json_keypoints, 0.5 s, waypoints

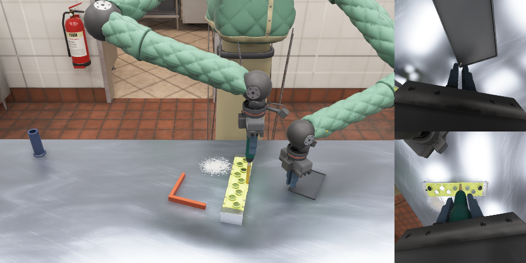R 727 -66 217, 0 3 -100, 100 -1 0, 34. L 688 91 33, 0 0 -100, 89 46 0, 9. Base. Camera 1617 -223 877, -83 -1 -56, -1 100 0
{"right": {"points": [726.0, -69.1, 337.3, 699.5, -65.7, 217.2, 753.5, -66.2, 217.4]}, "left": {"points": [687.8, 91.0, 153.0, 701.0, 97.4, 33.0, 674.8, 83.8, 33.0]}, "base": [0.0, 0.0, 0.000]}

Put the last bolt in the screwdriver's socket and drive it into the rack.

{"right": {"points": [727.2, -67.9, 332.4, 717.8, -64.8, 212.4, 737.8, -65.0, 212.5]}, "left": {"points": [688.0, 91.5, 147.1, 701.2, 97.8, 27.0, 674.7, 84.3, 27.1]}}
